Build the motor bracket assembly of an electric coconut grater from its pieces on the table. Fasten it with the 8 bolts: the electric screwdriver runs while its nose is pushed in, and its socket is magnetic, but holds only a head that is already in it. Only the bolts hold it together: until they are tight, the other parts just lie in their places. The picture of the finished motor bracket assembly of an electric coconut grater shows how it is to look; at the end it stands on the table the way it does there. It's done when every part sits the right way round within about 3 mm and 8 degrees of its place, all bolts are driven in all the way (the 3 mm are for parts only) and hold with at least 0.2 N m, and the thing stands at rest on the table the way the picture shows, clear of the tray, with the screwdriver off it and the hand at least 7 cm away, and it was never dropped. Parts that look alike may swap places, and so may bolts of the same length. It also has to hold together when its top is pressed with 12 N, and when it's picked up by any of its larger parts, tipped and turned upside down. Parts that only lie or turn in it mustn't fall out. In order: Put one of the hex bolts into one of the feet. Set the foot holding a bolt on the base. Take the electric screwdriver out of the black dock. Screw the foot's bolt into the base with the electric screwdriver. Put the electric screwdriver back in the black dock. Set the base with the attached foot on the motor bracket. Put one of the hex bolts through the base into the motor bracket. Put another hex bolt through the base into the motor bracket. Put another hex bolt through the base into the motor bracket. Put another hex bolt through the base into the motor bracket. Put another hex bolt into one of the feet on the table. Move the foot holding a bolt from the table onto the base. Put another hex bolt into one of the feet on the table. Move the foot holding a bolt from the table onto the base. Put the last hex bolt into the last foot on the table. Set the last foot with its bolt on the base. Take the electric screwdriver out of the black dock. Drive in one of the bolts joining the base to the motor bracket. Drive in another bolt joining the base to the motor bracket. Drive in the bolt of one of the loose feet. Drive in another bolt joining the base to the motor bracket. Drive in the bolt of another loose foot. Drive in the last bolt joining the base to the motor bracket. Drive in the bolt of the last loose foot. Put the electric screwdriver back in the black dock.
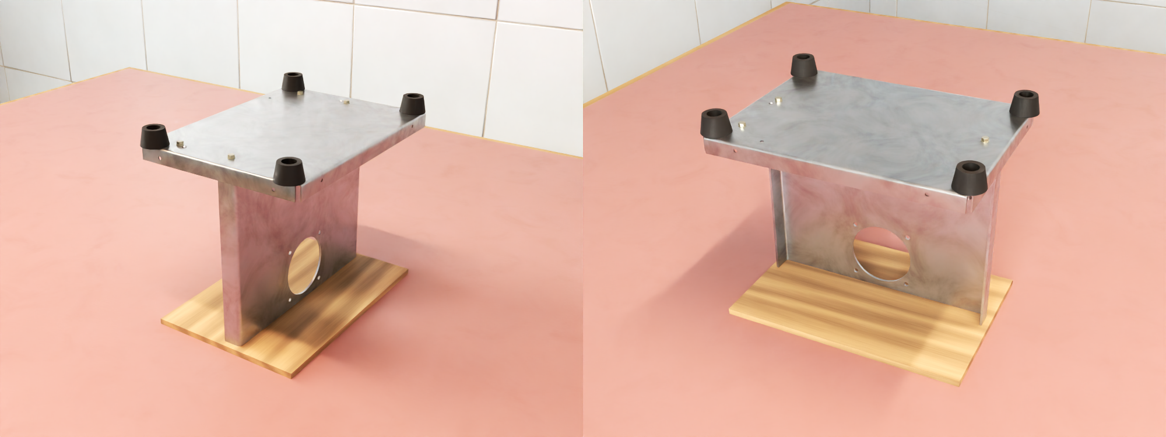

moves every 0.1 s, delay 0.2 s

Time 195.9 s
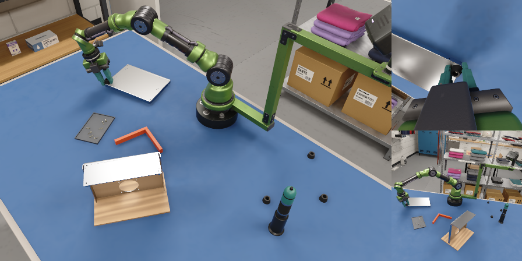C547 R408719525520598501402520493026e462633499

R509469500499500511500e525468489
R510469500499500511500
R510472500500500509500
R509475501500500508500
R508478501499500506500
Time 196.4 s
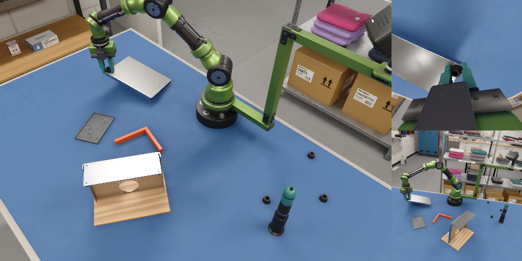C547 R412704525497600500400497493026e476615494

R508479501499500504500
R506477500500500503500
R504473500500501501500
R503472496500504499500
R503472490500507499500
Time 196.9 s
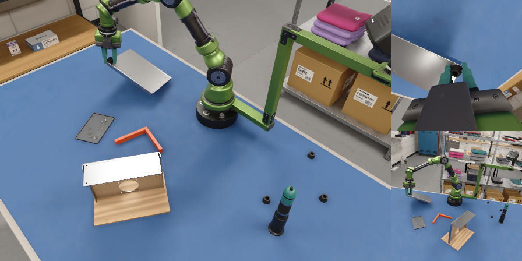C547 R415693526488599499401488494026e487608494

R504476485500511499500
R506481482500514498500
R507483479500517498500
R508482477500518498500
R509482476500519498500
